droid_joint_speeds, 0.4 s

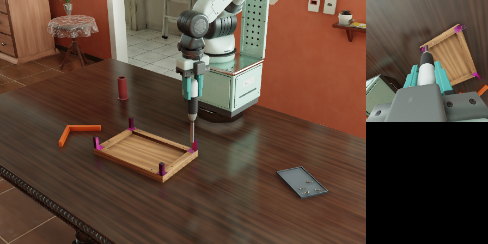R joints -76 40 -65 118 -133 -54 89, 369 157 255, 0 0 -100, 97 -26 0, 32. Camera 1365 983 815, -67 -58 -46, -65 76 0

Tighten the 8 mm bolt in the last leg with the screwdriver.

[0.04, 0.04, 0.14, 0.13, 0.14, 0.18, -0.17, 1.00]
